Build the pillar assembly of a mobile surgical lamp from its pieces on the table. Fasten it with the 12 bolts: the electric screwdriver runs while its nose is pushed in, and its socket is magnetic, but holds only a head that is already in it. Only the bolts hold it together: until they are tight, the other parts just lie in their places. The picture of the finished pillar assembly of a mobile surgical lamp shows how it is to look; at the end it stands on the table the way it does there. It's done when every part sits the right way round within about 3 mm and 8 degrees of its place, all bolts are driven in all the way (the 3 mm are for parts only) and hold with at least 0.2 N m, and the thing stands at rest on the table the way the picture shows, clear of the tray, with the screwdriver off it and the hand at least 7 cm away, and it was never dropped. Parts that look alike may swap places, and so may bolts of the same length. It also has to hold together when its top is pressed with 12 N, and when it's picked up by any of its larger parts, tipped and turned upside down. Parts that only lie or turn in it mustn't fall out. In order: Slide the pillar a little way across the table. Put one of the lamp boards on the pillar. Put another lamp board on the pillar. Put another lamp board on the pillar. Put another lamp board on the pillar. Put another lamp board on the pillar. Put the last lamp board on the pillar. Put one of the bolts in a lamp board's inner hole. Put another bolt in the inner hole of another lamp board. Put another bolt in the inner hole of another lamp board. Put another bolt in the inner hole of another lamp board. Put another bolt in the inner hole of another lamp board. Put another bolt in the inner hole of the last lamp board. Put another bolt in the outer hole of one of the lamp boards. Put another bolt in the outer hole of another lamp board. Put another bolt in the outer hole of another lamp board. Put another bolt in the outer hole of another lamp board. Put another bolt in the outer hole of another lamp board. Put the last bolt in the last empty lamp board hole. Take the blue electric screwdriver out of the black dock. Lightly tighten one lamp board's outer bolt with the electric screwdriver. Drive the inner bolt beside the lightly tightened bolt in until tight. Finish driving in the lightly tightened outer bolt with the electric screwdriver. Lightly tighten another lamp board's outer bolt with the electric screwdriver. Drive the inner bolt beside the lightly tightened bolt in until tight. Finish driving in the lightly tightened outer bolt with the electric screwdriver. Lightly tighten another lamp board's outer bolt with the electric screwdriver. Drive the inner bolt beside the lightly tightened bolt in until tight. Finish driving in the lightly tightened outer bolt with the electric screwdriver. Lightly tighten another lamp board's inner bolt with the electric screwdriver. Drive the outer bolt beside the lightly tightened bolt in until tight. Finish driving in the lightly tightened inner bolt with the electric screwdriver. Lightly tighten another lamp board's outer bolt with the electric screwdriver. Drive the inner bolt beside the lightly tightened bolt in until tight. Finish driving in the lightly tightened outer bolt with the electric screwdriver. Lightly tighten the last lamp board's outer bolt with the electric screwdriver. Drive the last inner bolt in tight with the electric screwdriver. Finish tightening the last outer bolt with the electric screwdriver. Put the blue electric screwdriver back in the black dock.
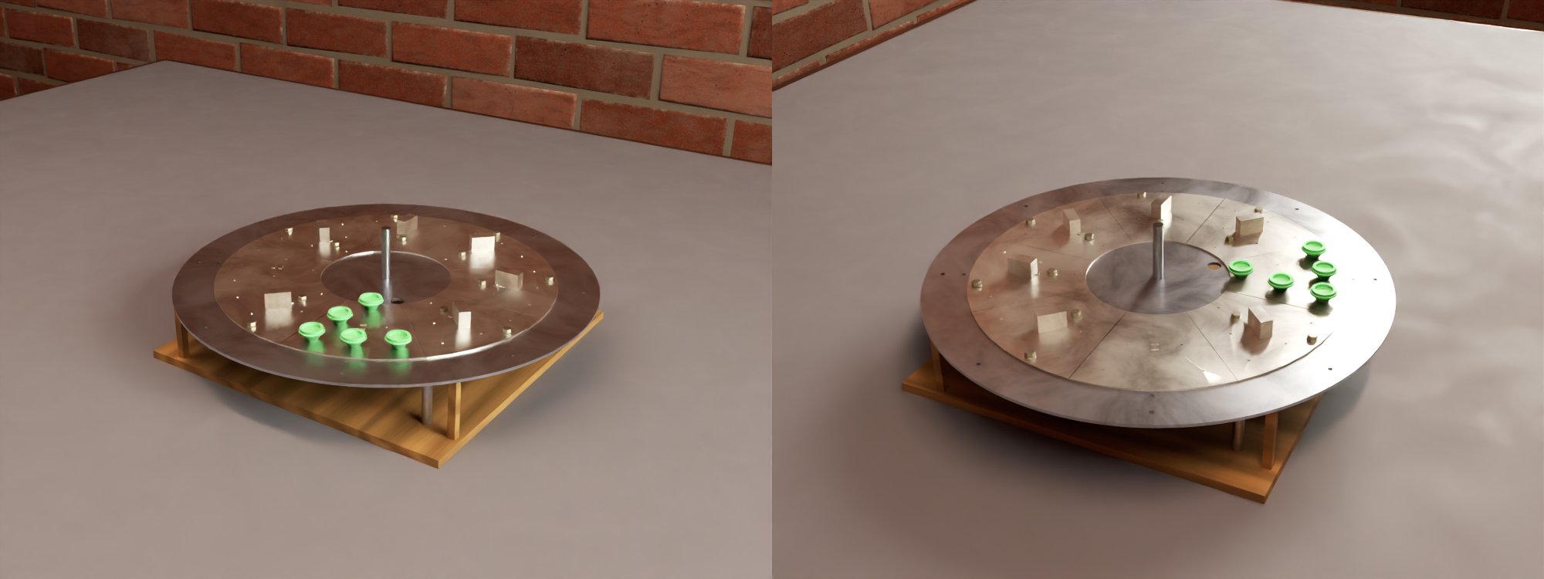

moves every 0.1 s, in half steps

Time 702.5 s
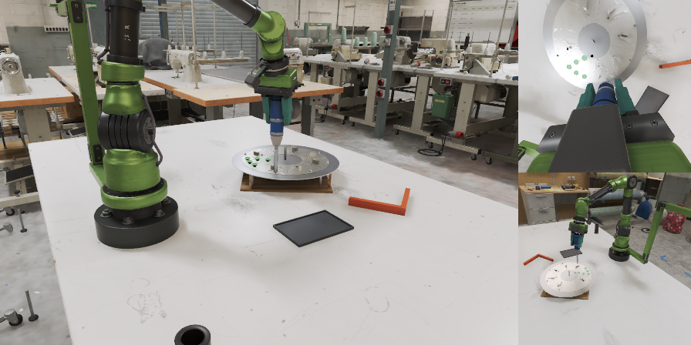C520 R516551486511596525592500460038e446466437

hold
R499508498
R499508498
hold
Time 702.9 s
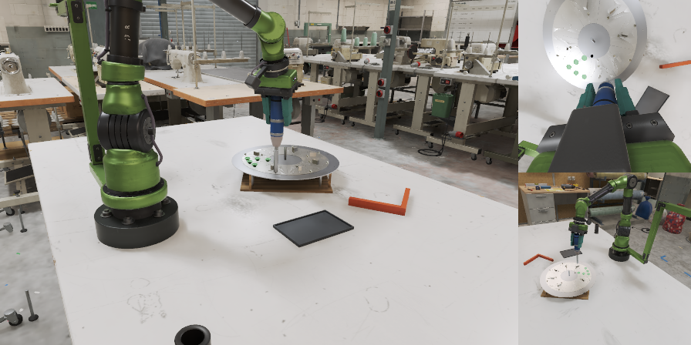C520 R516551486511596525592500460038e446466437

hold
hold
hold
hold
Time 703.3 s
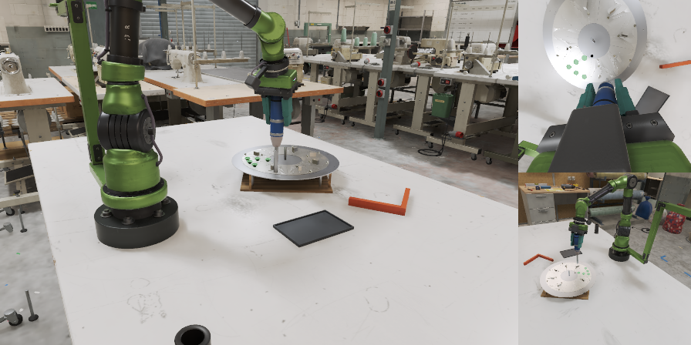C520 R516551486511596526592500460038e446466437

hold
hold
hold
hold
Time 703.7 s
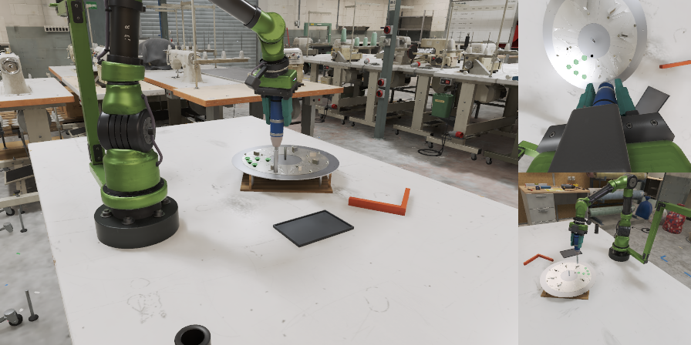C520 R516551486511596526592500460038e446466437

hold
R499504498
R499500498
R499500498
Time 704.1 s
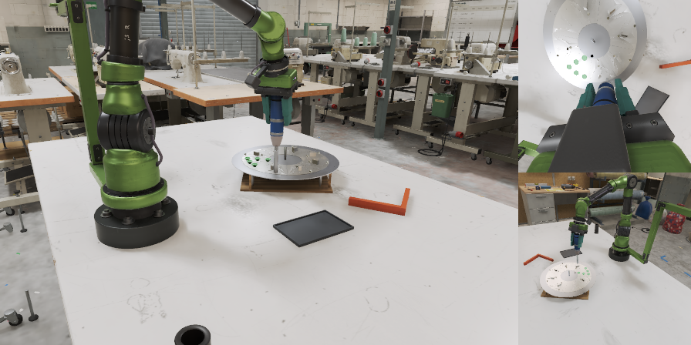C520 R516551486511596526592500460038e446466437

R499500498
hold
R500500500
hold
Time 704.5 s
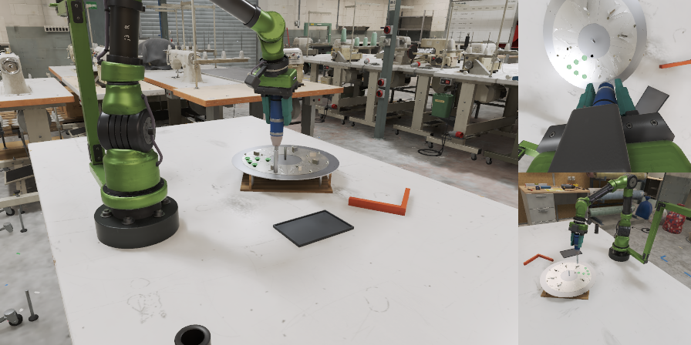C520 R516551486511596525592500460038e446466437

R500498500
hold
hold
hold
